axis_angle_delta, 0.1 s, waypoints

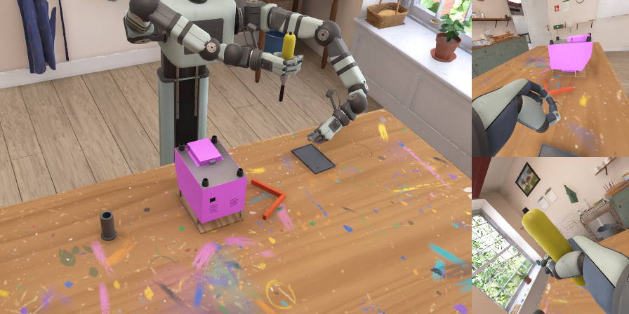R 558 152 482, 2 100 4, 100 -2 0, 0, tips 12 48 97, 18 37 103, 4 32 100, -10 37 100. L 525 255 140, -41 -51 -76, -74 67 -4, 0, tips 15 -34 90, 17 -45 91, 5 -37 53, -8 -36 47. Base. Camera 1753 -579 1218, -71 32 -63, 37 93 7

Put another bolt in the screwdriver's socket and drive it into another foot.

right position: 0.0 0.0 0.0; rotation: 0.73 -0.35 -0.58 0.6; gripper: 0.0; thumb: 0.6 1.5 -0.9; index: -0.2 -1.4 -0.8; middle: 0.0 -0.1 -0.1; ring: 0.1 -0.2 0.0
left position: 0.6 -0.8 0.8; rotation: -0.52 0.53 0.67 6.5; gripper: 0.0; thumb: 0.1 -0.4 -0.2; index: 0.0 0.5 -0.3; middle: 0.0 0.0 0.1; ring: 0.0 0.0 0.0
base: 0.0 0.1 0.0
